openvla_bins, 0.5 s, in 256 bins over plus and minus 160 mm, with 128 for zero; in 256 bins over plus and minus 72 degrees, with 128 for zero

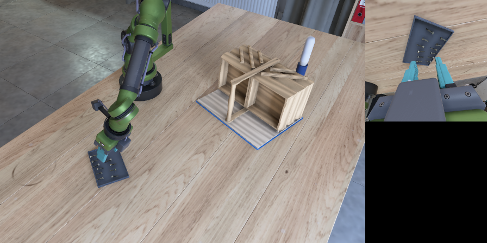R -221 89 914, -36 53 77, -55 54 -63, 41. Camera 1533, 1 -72 -69

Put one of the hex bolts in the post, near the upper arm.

133 135 130 138 94 124 93
